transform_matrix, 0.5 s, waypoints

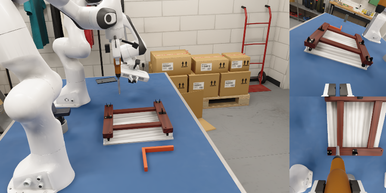R 317 80 314, 3 1 -100, 0 -100 -1, 35. L 406 313 127, 0 -96 -29, -95 -9 31, 6. Camera 319 -1138 618, 9 92 -38, 99 -12 -3
right matrix: 1.000 0.004 0.027 0.317 0.004 -1.000 0.007 0.080 0.027 -0.007 -1.000 0.314; gripper: 0.035
left matrix: 0.322 -0.947 0.001 0.406 -0.272 -0.093 -0.958 0.313 0.907 0.308 -0.287 0.127; gripper: 0.006

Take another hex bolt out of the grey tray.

right matrix: 1.000 0.002 0.029 0.247 0.002 -1.000 -0.002 0.001 0.029 0.002 -1.000 0.279; gripper: 0.000
left matrix: 0.646 -0.764 0.003 0.413 -0.456 -0.388 -0.801 0.449 0.613 0.516 -0.599 0.114; gripper: 0.008
